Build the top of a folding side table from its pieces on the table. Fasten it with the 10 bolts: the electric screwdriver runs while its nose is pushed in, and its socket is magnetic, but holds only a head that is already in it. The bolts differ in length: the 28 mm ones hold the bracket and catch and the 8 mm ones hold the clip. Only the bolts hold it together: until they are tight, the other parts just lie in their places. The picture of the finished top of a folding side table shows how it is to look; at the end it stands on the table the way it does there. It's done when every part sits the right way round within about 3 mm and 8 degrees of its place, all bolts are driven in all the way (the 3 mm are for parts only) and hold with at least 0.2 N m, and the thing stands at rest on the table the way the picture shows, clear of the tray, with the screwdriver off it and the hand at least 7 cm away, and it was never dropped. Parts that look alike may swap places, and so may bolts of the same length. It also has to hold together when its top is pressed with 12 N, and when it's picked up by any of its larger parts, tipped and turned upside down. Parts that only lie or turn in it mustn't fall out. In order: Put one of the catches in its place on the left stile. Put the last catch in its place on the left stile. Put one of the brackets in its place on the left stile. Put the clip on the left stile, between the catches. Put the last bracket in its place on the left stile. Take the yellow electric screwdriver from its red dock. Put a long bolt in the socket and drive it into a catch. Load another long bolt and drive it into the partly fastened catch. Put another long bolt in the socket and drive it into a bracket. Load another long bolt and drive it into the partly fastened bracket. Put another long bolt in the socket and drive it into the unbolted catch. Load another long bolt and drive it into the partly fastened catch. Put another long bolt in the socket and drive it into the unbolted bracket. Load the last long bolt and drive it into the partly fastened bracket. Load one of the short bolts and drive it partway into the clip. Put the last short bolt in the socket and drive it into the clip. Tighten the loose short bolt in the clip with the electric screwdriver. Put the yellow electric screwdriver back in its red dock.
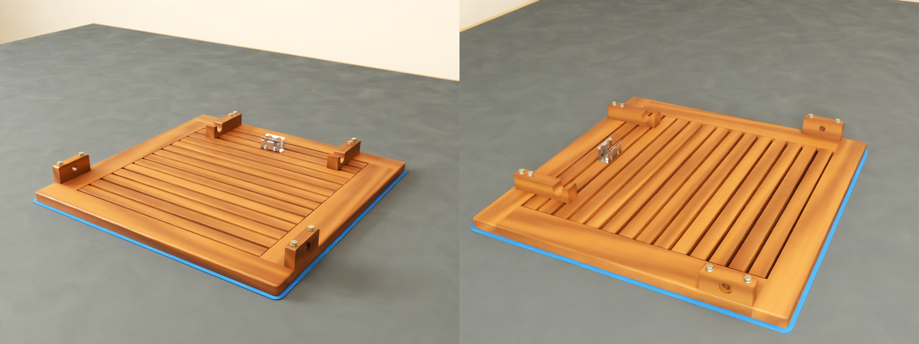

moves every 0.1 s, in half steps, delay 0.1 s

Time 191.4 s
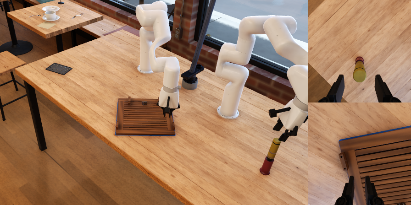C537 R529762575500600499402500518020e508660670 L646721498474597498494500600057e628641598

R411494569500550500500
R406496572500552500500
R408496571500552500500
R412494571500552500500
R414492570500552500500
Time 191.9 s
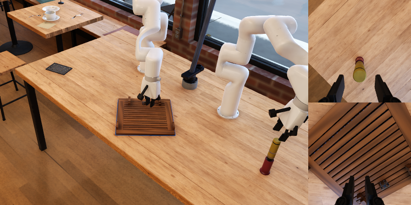C537 R505760593499600499420500560020e503648686 L646721498474597498494500600057e628641598

R408488571499552498500
R411492569499550498500
R410494567500550500500
R412496566500552500500
R410494567500552500500
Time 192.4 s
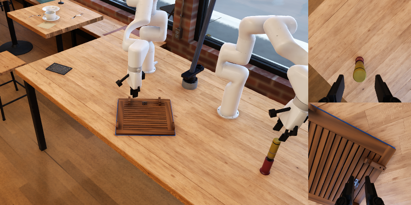C537 R482758612499600498456502590020e498643701 L646721498474597498494500600057e628641598

R414496570502552499500
R410494572499552498500
R412498571499550498500
R408498571500552500500
R408498571500554500500
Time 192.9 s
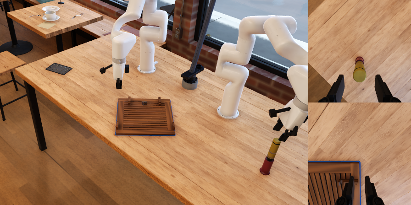C537 R459757630499600497502503600020e496641713 L646721498474597498494500600057e628641598

R410498572500552500500
R406500572499552498500
R408500568499550498500
R407500570499552498500
R407500570500552500500
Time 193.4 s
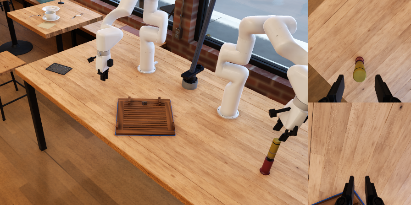C537 R435757648499600497547503588020e495641718 L646721498474597498494500600057e628641598

R408504568500552500500
R408506568500552500500
R409508573499552498500
R412508571497550499500
R411508574497552499500
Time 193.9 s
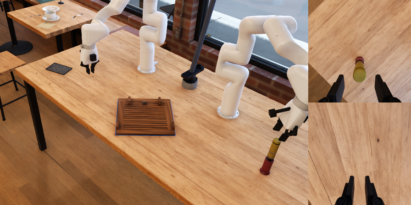C537 R412758666499600496582503558020e491641714 L646721498475597498494500600057e628641598

R412508571500552500500
R410506572500552500500e460514454
R410508572499552498500
R409506573497552499500
R412508571499550498500
